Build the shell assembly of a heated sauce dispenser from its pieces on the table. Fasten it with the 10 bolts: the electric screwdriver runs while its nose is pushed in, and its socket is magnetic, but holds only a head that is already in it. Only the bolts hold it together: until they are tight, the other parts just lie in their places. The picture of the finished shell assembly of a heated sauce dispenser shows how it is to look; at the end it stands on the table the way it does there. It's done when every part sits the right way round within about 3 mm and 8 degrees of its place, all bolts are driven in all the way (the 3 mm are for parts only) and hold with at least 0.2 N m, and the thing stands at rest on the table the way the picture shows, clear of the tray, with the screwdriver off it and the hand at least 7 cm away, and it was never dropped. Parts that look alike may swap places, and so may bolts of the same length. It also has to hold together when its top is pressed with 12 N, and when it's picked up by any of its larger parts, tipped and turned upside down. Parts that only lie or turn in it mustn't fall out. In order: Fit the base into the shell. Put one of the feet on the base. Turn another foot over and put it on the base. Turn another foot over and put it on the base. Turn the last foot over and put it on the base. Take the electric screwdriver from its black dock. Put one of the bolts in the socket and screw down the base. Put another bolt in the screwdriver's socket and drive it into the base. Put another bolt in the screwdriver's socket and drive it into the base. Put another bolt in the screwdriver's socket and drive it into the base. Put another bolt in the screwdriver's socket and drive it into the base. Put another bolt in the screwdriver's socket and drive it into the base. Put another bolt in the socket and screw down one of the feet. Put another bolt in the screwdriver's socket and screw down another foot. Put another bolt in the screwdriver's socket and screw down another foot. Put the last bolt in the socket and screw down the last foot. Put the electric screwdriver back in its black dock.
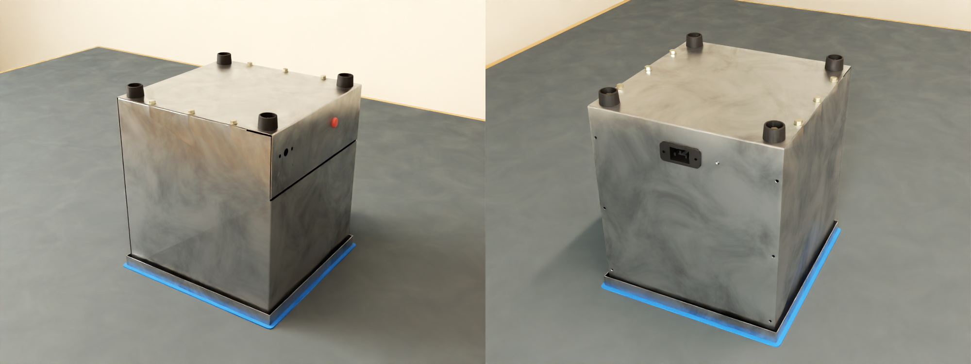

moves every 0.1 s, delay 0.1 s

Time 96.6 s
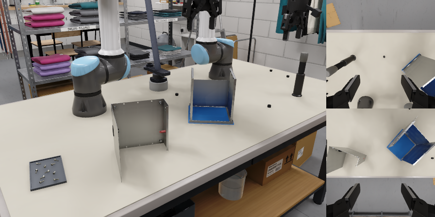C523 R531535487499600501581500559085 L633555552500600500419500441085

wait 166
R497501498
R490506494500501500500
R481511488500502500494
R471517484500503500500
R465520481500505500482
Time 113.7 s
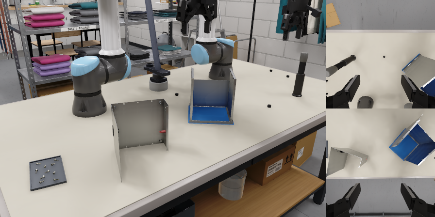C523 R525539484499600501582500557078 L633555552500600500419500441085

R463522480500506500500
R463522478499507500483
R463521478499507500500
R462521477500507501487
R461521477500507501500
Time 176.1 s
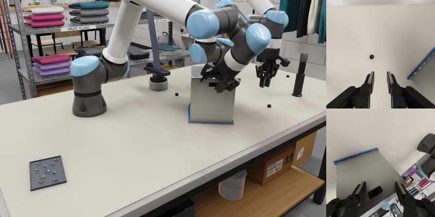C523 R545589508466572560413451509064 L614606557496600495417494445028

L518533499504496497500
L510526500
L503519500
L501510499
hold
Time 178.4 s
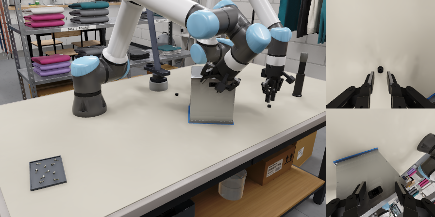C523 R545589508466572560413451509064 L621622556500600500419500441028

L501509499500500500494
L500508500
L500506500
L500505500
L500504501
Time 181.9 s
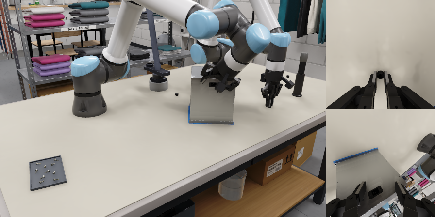C523 R545589508466572560413451509064 L621627556500600500419500441015

R503487493
R505474490499499499500
R504461492498499498500
R500453498497498497503 L500497500
R497452506496497497500 L498487499
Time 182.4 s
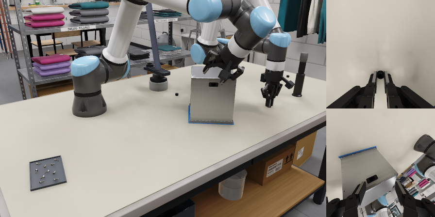C523 R546575504467574558412453510065 L621627556500600500419500441015

R494458518496497497491 L494474498500498500500
R489468533496497497500 L486464498500495500500
R485478544496497496491 L478459498500493500500
R485487549495497496500 L473457499500491500500
R485493550494497495493 L471457500501489500500
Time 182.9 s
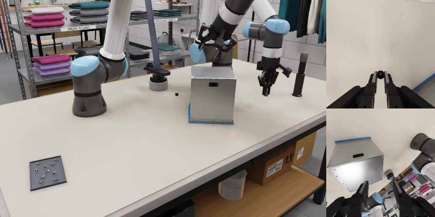C523 R541558520469581550409460508054 L614610556500600499424500435015

R484498549494496495500 L470460498501488501500
R483500548494496495493 L469463497500488501500
R483501550494497495500 L467463498500487501500
R483501550494497494494 L465464499500487501500
R483501549494496494500 L462467498501487501500
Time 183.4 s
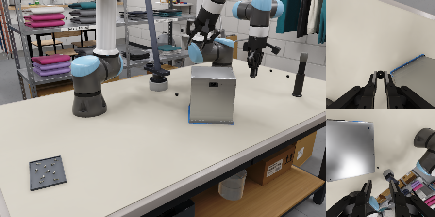C523 R533557547473588538405469506034 L597589555500600499441500419015

R483500549494496494495 L460469496501488500500
R484501550494496494500 L459470496500490501500
R484501551493496493500 L461474496500492501500
R483501549494496494500 L465481497500494501500
R484505548494497494500 L472491497500496501500
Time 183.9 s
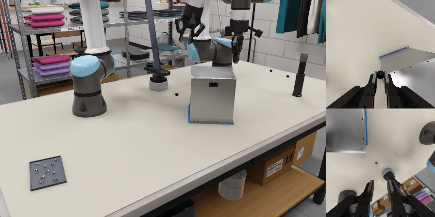C523 R524558574481595524402480501030 L576574554501600500457500410015

R486515544494497494500 L485504498
R488527539494496494503 L495510499
R491539529495496495500 L499507500
R493548518495497495494 L500502500500500500500
R496553507495497495500
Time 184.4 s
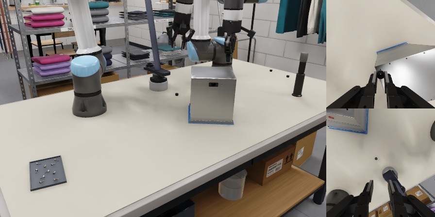C523 R518572594488599512401489496033 L570575553500600500460499409015

R498553501496497495500
R501554499496497495500
R502553500496498495500
R502552500496498496500
R502550499497498496500
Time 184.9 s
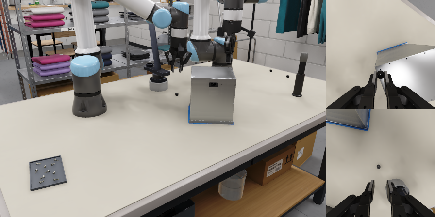C523 R517600596495600503400495491028 L570575553500600500460500409015

R501544499498498497500
R500535500498499498500
R501526500
R501517499
hold
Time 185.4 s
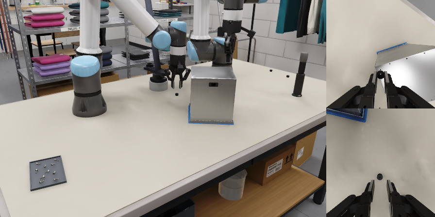C523 R518619596498600499401498489028 L570575553500600500460500409015

hold
R501500500
hold
hold
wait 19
R500503501 L501503501
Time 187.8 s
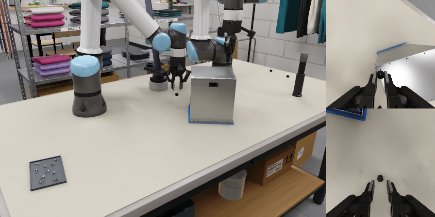C523 R518621596498600499401498489028 L570575553500600500460500409015

R500507501 L502507501
R500509501 L501509500
R501508500500500499503 L500508500
R501507500 L500505500
R501506500501500500493 L500504500
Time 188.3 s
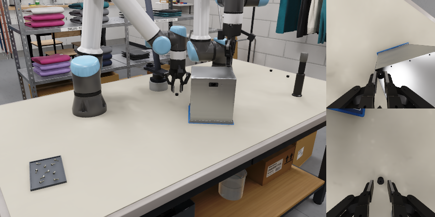C523 R518624596499600499401499489031 L570578554500600500460500409015

R501505500 L500503500
R500504500500500500500 L500502500
hold
R499502500
L499501501
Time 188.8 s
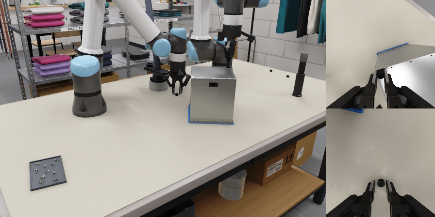C523 R518626596499600500401499489025 L570579553500600500460500409015

R500500500500500500487
L499501500
R500500500
hold
hold
R500500500500500500494
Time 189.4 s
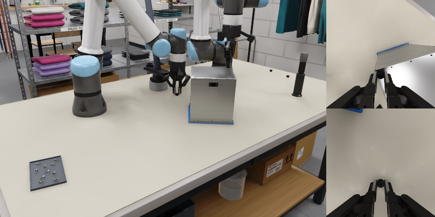C523 R518627596499600500401499489016 L570579554500600500460500409015

hold
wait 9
R500498500 L500501500500500500515
R500489499 L500501500500500500512
R500477498501501501500
R499466492505504503500 L499500499
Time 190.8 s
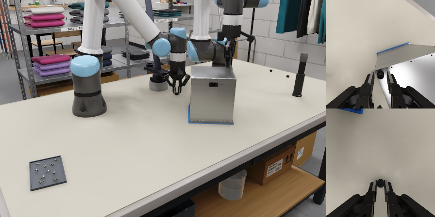C523 R518625596499600500401499489016 L570580554500600500460500409026

R499459487510507506500 L499499499
R499459483513508508500 L500498500
R500463482513509509500 L500497500
R499466482514510509500 L500494500
R498468483513509509500 L500489500
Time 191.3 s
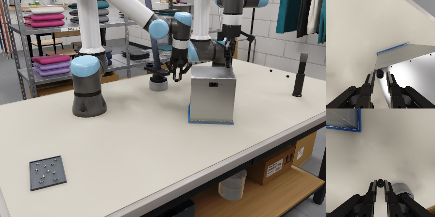C523 R517605589491598518400491501016 L570579553500600500460500409027

R498469485513509509500 L499482499499500500500
R499470486514509509500 L496477499498500500500
R500472486514509509500 L487477499492501500500
R500473486514509509500 L479481497486502500500
R499473487514509509500 L477486496482503500500
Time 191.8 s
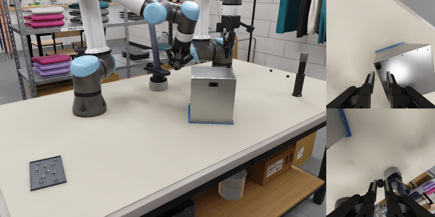C523 R516588581484588544404475514016 L567570553500600494459495409027

R498472487515509508500 L477490496481503500500
R498472487515509508500 L478491496481502501500
R498473486515510509500 L479492496481502501503
R499475486514509509500 L481492496481503501500
R500474485514509509500 L481492497481503500495
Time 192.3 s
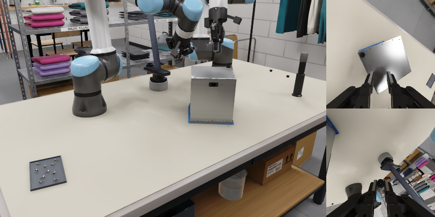C523 R515573574483572568412458522016 L555563551498592462455465418030

R500475485515509509500 L482493497481502500500
R500476485515509508500 L482493496481502501500
R501478483515509508500 L482494496481503501500
R501479481515508508500 L482495497481503500500
R501479478515509508500 L482495498481502500500
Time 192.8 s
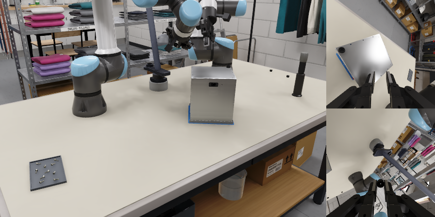C523 R515560565488550586423440524016 L545559549495574433452439437025

R500480475515509508500 L482493498481502501500
R499482473515509508500 L483494497482503501500
R499485470515509508500 L484494496482503500500
R499489467515508508500 L483493496482502500500
R498494464515508508500 L482494497482502500500
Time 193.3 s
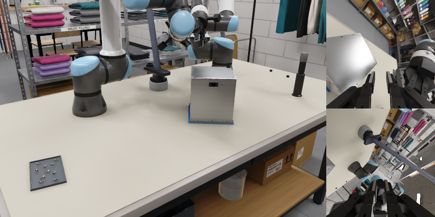C523 R515549552500525597437425519016 L536555548491547412451422463025

R498498460514509508500 L481494496482503500500
R498500456514509508500 L480494495481503500500
R499501458511506506500 L477493494481502500500
R499502466508504504500 L475493493482502501500
R501502487 L475493490485502501500
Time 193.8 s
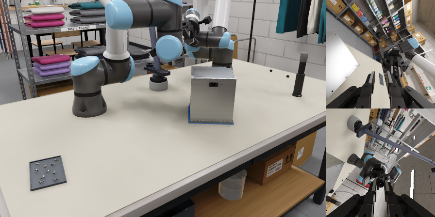C523 R513548531513503599450414509016 L525551547487517402450414492025

R502501505 L477494487488502500500
R502500509 L484496484
L493499484
L498500489499500500500
hold
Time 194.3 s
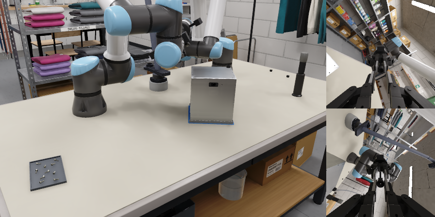C523 R514548529515499599451413507016 L516548540485501401451413507025

hold
L500500500
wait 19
L500500500500500500497
L499500498
L499499496
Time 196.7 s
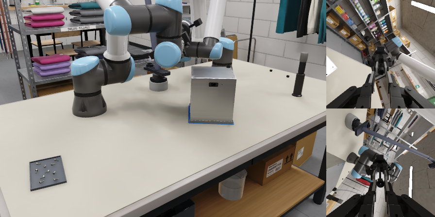C523 R514548529515499599451413507016 L515548539485500401451413508025

L499498495
L499498494
L499499494
L500500496
L500500497
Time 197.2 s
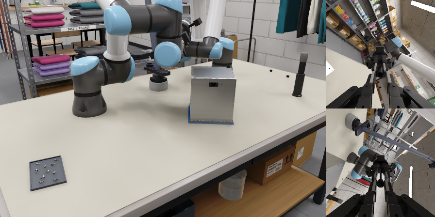C523 R514548529515499599451413507016 L515548537485500401451413508022

L500500497
L500501498
L500501499
L500500498
hold
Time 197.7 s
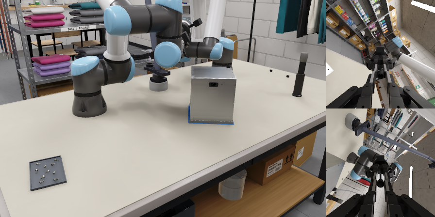C523 R514548529515499599451413507016 L515548535485500401451413508022

L500500500
hold
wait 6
L500500500500500500488
hold
hold
